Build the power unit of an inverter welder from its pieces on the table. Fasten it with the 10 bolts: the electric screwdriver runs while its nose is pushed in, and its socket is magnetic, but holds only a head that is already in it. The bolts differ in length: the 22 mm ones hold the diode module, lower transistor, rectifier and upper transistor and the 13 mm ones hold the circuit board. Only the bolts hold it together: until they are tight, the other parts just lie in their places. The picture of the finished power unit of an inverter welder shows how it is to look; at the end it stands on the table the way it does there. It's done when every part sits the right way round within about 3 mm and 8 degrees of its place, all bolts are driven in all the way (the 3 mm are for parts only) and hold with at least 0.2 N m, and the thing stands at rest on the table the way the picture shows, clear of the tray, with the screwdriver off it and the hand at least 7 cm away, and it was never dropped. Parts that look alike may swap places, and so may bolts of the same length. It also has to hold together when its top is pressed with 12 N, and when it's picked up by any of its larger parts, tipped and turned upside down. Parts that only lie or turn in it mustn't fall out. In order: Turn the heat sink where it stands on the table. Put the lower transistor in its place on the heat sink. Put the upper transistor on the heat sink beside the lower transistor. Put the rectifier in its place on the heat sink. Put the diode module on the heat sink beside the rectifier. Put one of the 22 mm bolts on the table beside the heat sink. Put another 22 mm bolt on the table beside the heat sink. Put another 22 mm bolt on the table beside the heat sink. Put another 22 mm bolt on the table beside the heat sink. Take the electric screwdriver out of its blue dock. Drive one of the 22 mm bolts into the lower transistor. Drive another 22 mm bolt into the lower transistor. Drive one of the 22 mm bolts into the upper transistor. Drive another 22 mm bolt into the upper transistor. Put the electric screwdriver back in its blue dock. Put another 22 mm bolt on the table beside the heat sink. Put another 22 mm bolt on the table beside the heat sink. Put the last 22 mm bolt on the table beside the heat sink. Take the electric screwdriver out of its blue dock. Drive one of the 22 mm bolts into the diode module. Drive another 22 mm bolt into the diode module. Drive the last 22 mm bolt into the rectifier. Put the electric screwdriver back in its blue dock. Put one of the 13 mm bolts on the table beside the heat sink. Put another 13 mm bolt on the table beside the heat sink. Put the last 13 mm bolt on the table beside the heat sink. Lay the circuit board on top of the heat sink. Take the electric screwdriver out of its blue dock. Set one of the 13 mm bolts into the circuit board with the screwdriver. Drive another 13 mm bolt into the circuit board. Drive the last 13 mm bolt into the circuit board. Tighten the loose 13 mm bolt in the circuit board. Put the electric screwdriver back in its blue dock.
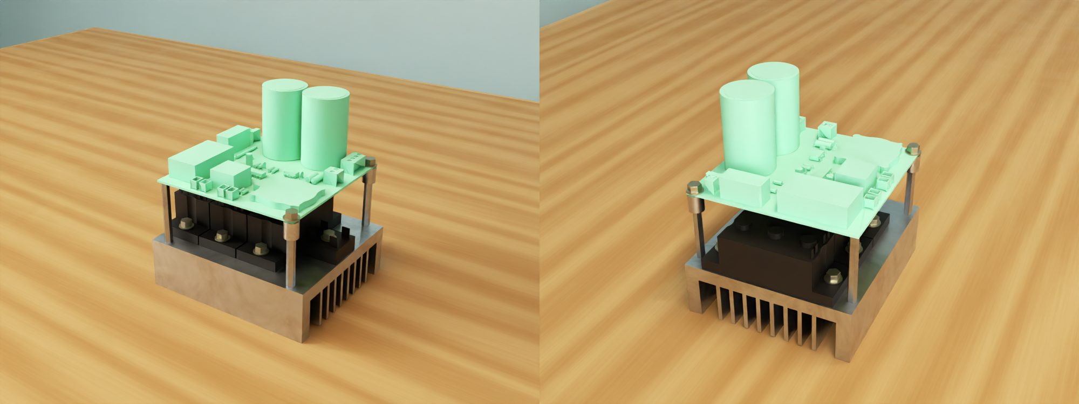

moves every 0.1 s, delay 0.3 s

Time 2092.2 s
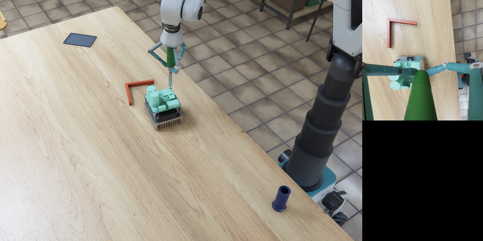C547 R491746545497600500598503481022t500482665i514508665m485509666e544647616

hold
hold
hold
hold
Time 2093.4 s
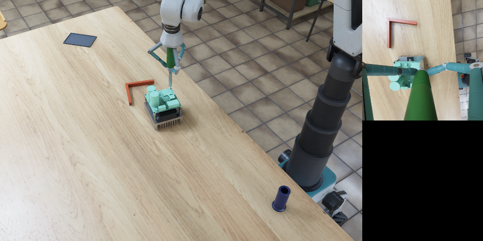C547 R491746545497600500598503481022t500482665i514508665m485509666e544648616

hold
hold
hold
hold
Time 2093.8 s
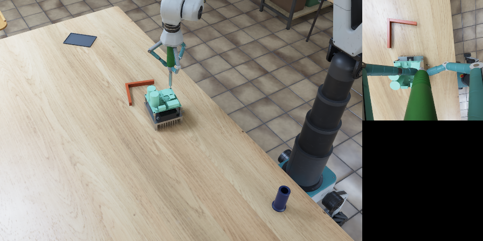C547 R491745545497600500598503481022t500482665i514508665m485509666e544647616

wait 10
Ri482487488
hold
hold
hold
hold
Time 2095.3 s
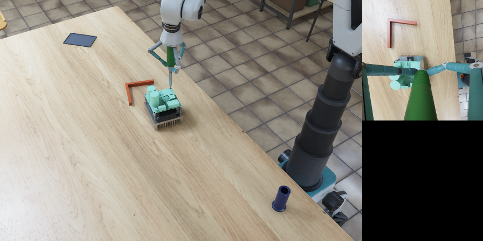C547 R491745545497600500598503481022t500482665i514508665m485509666e544647616

hold
hold
hold
hold
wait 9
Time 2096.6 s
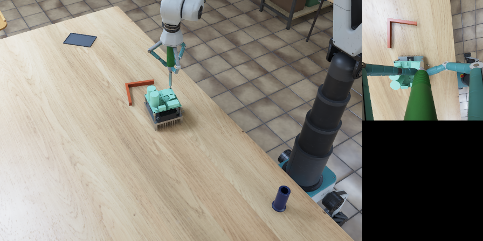C547 R491745545497600500598503481022t500482665i514508665m485509666e544647616

hold
hold
Rm520487485
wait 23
Rm520486485
hold
hold
Rt500517489i482488489
hold
hold
hold
hold
hold
hold
hold
hold
hold
hold
hold
hold
hold
hold
hold
hold
Rm519486485
hold
hold
hold
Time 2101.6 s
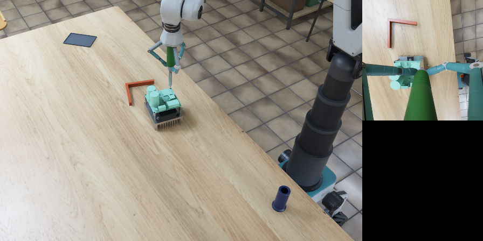C547 R491745545497600500598503481022t500482665i514508665m485509666e544647616

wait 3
R502498500i482487489
R503498500
R503499500m520487485
hold
R502500500
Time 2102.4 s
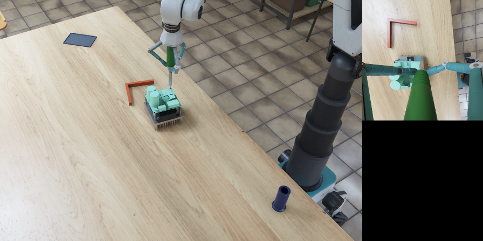C547 R491745545497600500598503481022t500481665i514508665m485508666e544647616

R502500499
R502500499
R502500499
R502501500
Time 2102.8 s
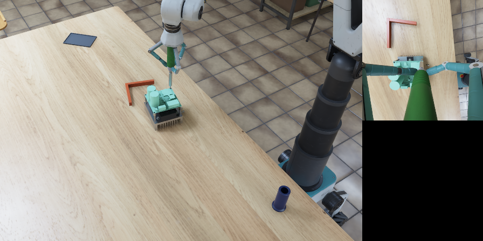C547 R491746545496600500598503481022t500481665i514508665m485508666e544647616

R502501500
R502501500
hold
R501501500
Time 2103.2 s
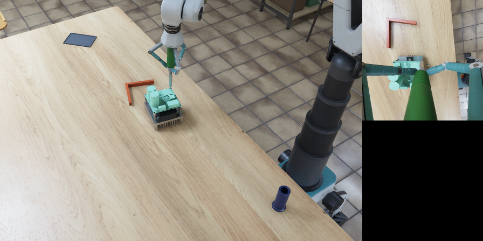C547 R491746545496600500598504481022t500481665i514508665m485508666e544648616

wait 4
R502500500
R502498500
R502497500
R502495500
R502494500m519487485
hold
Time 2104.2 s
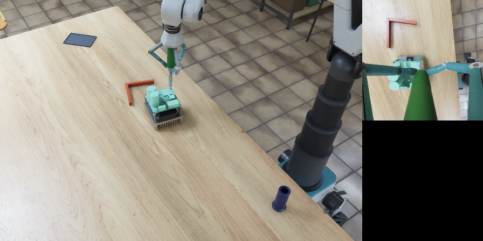C547 R491746545496600500598504481022t500481665i514508665m485508666e544648616

R502495499
hold
R502497499
hold
